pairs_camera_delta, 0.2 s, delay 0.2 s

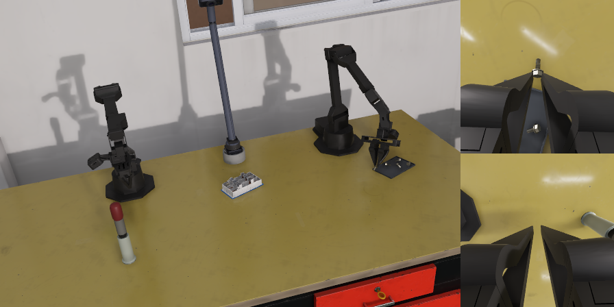R -359 111 1734, 10 87 48, 27 45 -85, 9. L 582 39 1947, -11 99 10, -71 -15 69, 9. Camera 1095, -10 -87 -49

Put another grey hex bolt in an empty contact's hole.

R: position x=+0 y=+0 z=+0 rotation rx=+0.1 ry=+0.0 rz=+0.0 | L: position x=-35 y=+14 z=-40 rotation rx=+3.4 ry=+27.2 rz=+2.6 grip=-9
